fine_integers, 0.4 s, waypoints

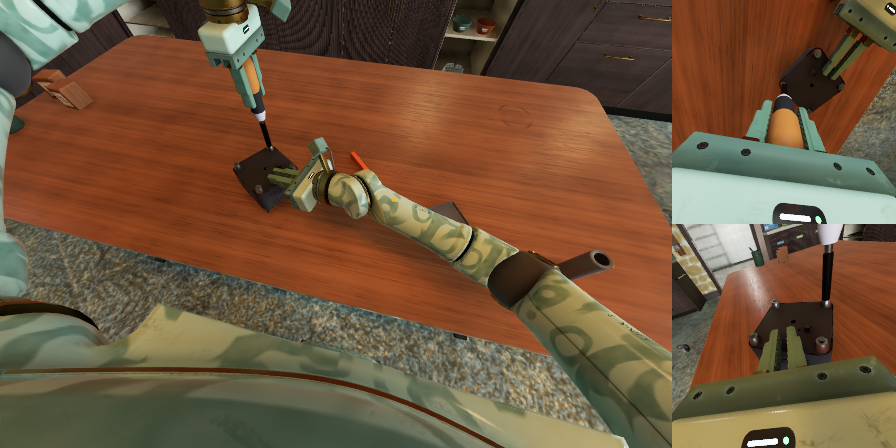R 483 230 94, 22 94 -26, 97 -22 1, 10. L 574 284 221, 0 0 -100, -100 0 0, 34. Base. Head 14 60. Camera 180 16 481, 48 12 -87, 24 -97 0
48294,23036,9411,-15799,-12686,-12269,994,57352,28376,22075,22161,-22233,60,3405,0,0,0,2449,10518

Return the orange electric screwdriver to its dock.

48372,23046,8973,-15901,-12738,-12174,998,57451,28400,21586,22157,-22236,96,43,0,0,0,2449,10518
